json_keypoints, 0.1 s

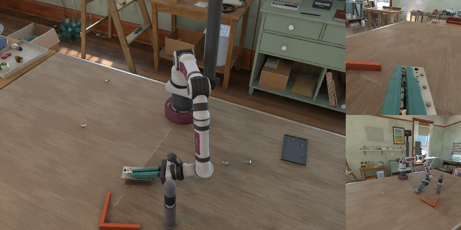R 441 21 825, 37 -91 -19, -92 -38 0, 6. Camera 989 458 1718, -66 -34 -67, -45 89 -1
{"arm": {"points": [396.4, 129.6, 847.5, 453.3, 25.6, 824.7, 429.2, 15.7, 824.5]}}

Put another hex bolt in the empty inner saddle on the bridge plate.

{"arm": {"points": [396.2, 129.4, 847.5, 450.5, 24.5, 824.3, 432.0, 16.8, 824.2]}}
